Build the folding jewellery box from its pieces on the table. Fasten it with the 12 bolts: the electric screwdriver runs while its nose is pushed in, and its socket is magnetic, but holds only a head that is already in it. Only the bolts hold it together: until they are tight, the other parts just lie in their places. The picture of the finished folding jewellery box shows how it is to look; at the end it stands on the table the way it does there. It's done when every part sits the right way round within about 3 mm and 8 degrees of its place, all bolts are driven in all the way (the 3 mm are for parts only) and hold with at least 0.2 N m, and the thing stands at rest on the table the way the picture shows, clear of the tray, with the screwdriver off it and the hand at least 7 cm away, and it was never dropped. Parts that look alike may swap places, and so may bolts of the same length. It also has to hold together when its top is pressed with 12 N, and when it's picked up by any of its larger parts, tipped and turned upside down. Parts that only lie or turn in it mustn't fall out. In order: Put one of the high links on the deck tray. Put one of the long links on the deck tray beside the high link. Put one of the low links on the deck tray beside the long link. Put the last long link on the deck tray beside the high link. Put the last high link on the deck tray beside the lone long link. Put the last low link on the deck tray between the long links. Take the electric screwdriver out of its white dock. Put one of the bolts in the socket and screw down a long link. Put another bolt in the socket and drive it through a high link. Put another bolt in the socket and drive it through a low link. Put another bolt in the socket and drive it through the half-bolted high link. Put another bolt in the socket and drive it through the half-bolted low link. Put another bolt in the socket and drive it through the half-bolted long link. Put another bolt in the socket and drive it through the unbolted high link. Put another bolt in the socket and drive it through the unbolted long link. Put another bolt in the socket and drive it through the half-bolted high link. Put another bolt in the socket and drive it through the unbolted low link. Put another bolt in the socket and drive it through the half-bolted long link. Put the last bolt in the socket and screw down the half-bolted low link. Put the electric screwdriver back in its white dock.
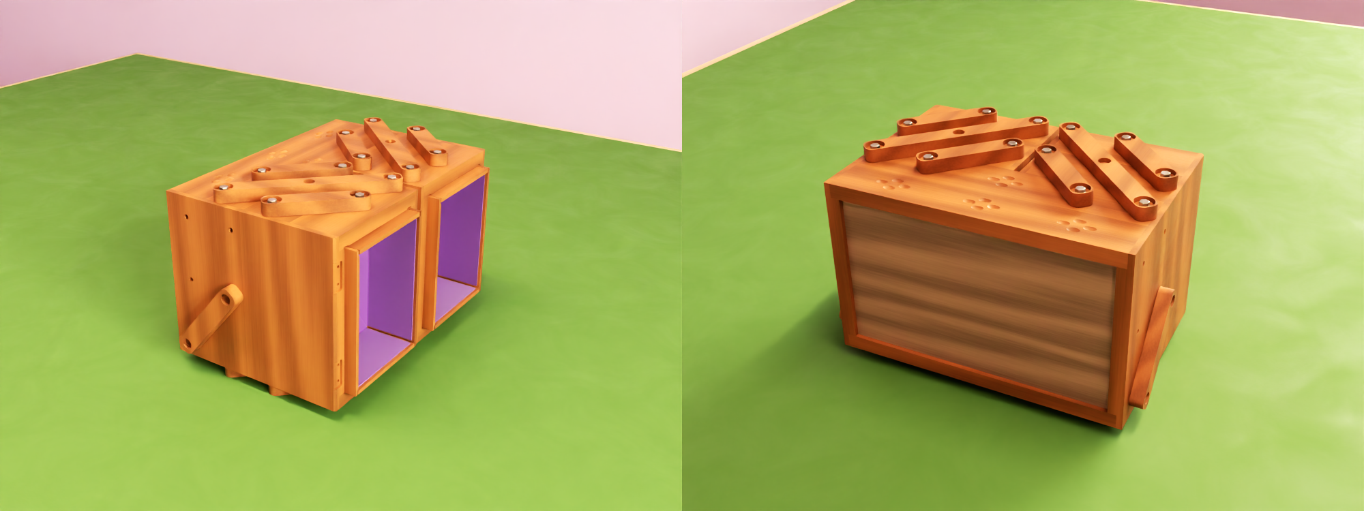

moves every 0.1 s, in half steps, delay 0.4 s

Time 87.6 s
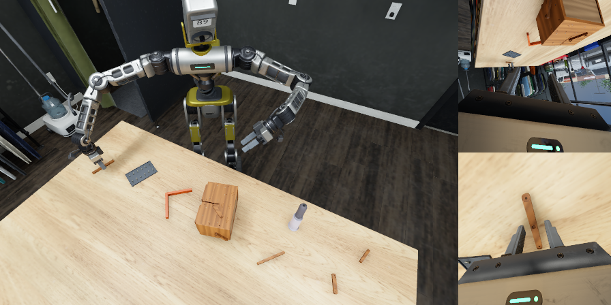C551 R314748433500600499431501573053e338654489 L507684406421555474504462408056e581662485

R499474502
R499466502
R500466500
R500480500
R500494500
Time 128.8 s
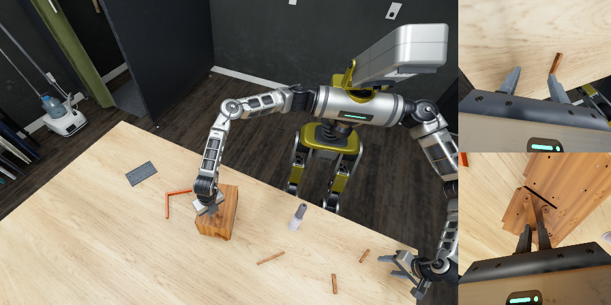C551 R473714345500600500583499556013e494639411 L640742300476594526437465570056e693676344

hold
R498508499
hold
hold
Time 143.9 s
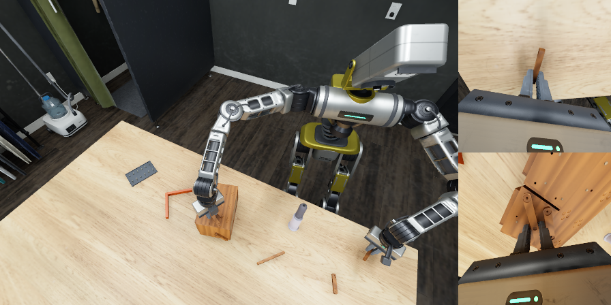C551 R473717345501600499583499556018e494641410 L630738313494600499431497572009e696676345

R551418496473482475500 L464418513511466556500
R567426494466476468504 L462418512514468555500
R578436491460474466500 L461418514515468556500
R583442490457474467504 L463418515520472556500e532498529
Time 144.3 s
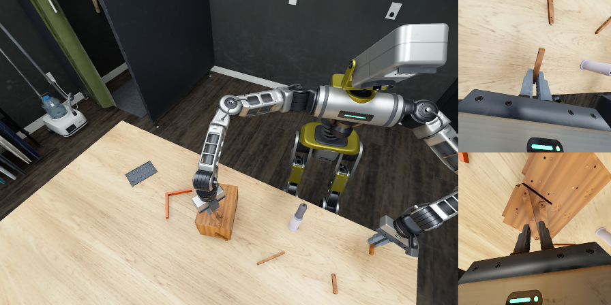C551 R475705345504600496582499558018e494637414 L623720315460591492420469551009e708673350

R585446491454476468500 L466418514521476557500
R588450490453478469504 L466416514523478558500
R589454493451478473500 L463416515526482558500
R587454492448480473504 L462414517527486556500
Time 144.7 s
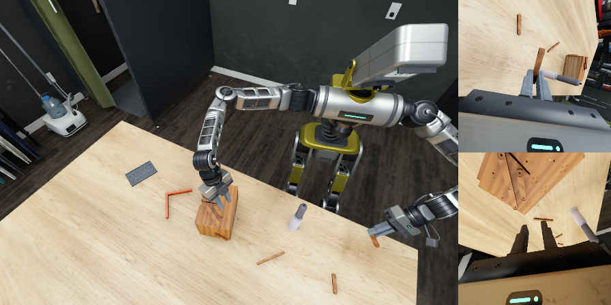C551 R491690343529592473569499572030e490637427 L615702318428568487431432526009e717673357

R589454488448484473500 L464416518529488557500
R590454487447486475503 L465416519529492560500
R591456489444486476500 L466416514529496560500
R589456493444488476503 L466416514530500558500
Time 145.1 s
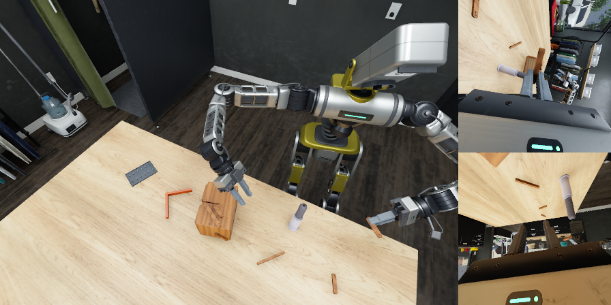C551 R510679342554568451557513581038e489641439 L607683321408534483465406502009e721674362

R587456492444492476500 L467414515529504557500
R585460491445496479500 L471416517527508556500
R582464491447500480500 L475422518525512555500
R580466492447502480500 L479430515524512549500
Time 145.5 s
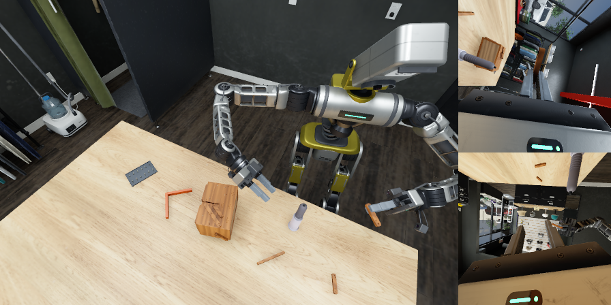C551 R530668340570533437553536577044e489645446 L599664325402495482509403479009e718682364

R580466492449504481500e501548456 L483440513519512542500
R578464491449506481500 L487452511514512534500e412548526
R578464491447508480500e514578434 L490466508511510525500
R579464489445512479500 L494476506507506516500
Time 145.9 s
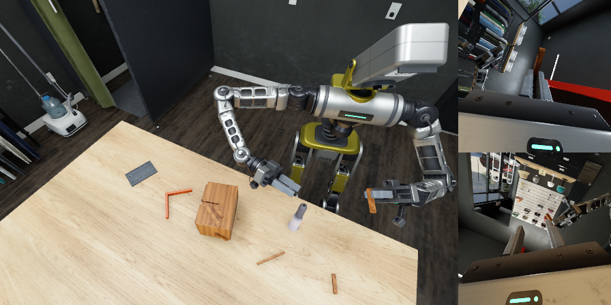C551 R549660338574495433558555560044e489648444 L593646328411458483545421459009e701700368

R577472488455514482500 L497490501
R570476484466512487500 L498498499499500502500
R559482480479506492500e538550437
R544486477490502497500 L499500502500500500500
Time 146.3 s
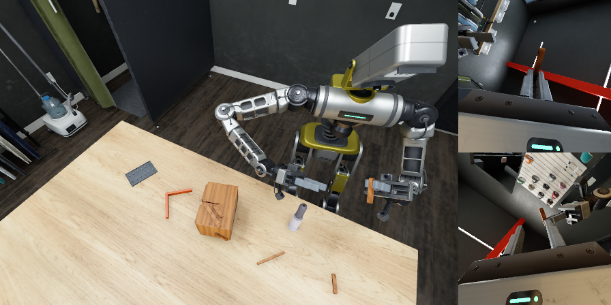C551 R566652336568458439570563534044e490661432 L591636330421440485558438447009e683711373

R527486482
R516486489
R509492494
hold
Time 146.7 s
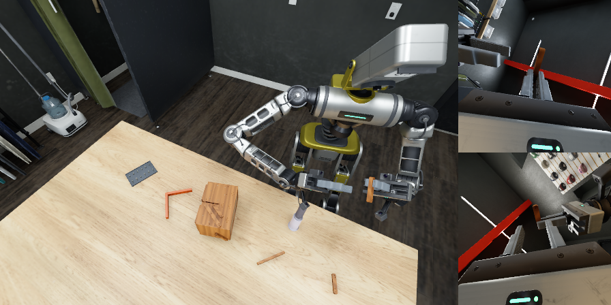C551 R581647332559439446577562515044e499678416 L590636330423439485559439447009e680712373

R500500500
hold
hold
hold
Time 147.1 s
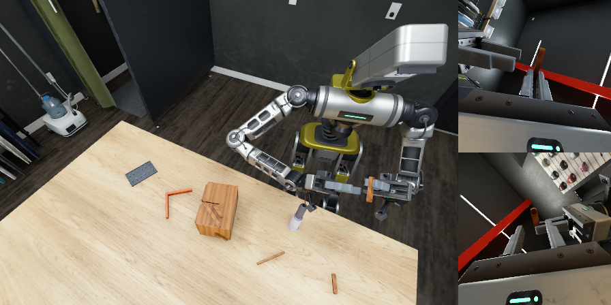C551 R584645330559439447577562515044e502680412 L590636331422439485559439447009e680712373

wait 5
R501500498500500500493
R506494494
R513488489498502499493
R521484485
R523482481
R518484485
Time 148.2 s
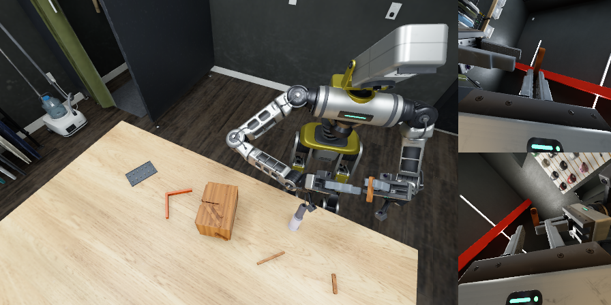C551 R584645330559439447577562515037e502680412 L590636331422439485559439447009e680712373

R513488489
hold
R501498498
hold
